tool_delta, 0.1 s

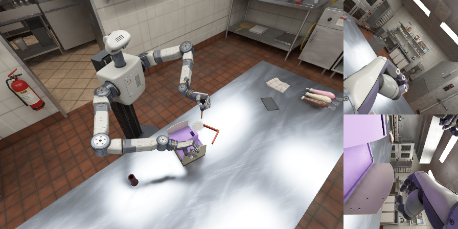R 92 898 465, 64 54 -54, 75 -32 58, 3, tips 18 34 106, 18 60 108, 7 43 74, -10 40 66, -21 39 59. L 149 694 656, 7 -3 -100, -100 5 -7, 0, tips 19 -29 123, 22 -41 122, 6 -41 122, -10 -39 74, -22 -37 72. Base. Camera 1075, -5 75 66, 100 7 0

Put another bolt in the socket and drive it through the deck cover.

R500496520506511513500t500500500i500500500m500500500r500500500l500500500 L498514545499499500500t502497499i498503499m500500500r500499492l501498488
